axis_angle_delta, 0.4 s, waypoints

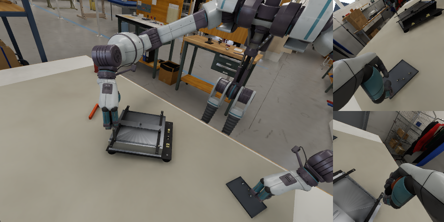R 788 -250 200, -2 0 -100, 71 71 -1, 21, tips 21 35 153, 34 76 154, 8 78 154. L 547 360 54, 0 0 -100, -77 63 -1, 2, tips 24 -42 133, 27 -75 135, 9 -54 92. Base. Camera 1074 167 652, -68 -42 -60, -61 78 15

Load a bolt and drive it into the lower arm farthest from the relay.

right position: -0.1 0.0 -0.5; rotation: -1.00 -0.06 0.07 0.5; gripper: 0.7; thumb: 0.1 2.5 -0.8; index: -0.2 -1.2 -0.4; middle: -0.1 -1.2 -0.5
left position: 0.0 0.0 0.0; rotation: 0.65 -0.74 -0.15 0.7; thumb: 0.0 0.0 0.0; index: 0.0 0.0 0.0; middle: 0.0 -0.1 -0.1
base: 0.0 0.0 0.0
